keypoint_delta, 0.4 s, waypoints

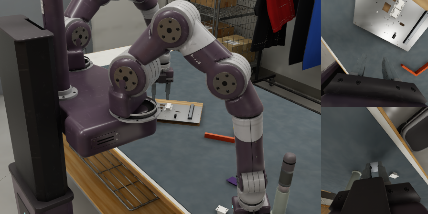R 275 796 839, 16 95 28, -99 17 0, 23. L 17 693 1471, 0 100 -1, 100 0 10, 46. Base. Camera 845, 1 45 89, 100 -2 0

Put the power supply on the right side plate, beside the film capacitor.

R495496556504507406517506393 L500500500499500500499500500 B500500500
